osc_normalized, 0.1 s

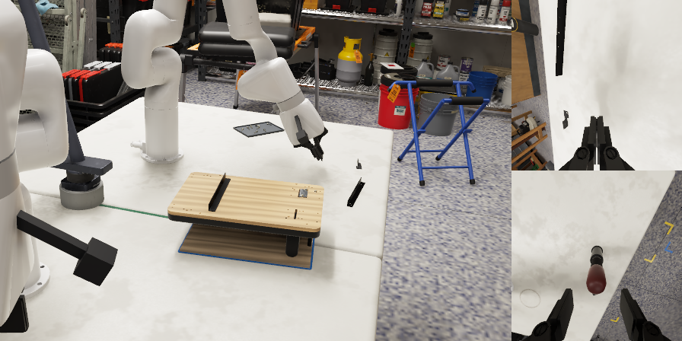R 372 -710 274, -1 1 -100, 34 -94 -1, 62. L 503 396 60, 52 7 -85, -84 -12 -52, 1. Camera 670 -1010 610, -22 89 -40, 96 26 5

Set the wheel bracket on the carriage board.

[0.008, 0.029, 0.003, 0.005, 0.005, -0.006, 0.51, 0.002, 0.003, 0.019, 0.000, 0.000, 0.000, 1.00]
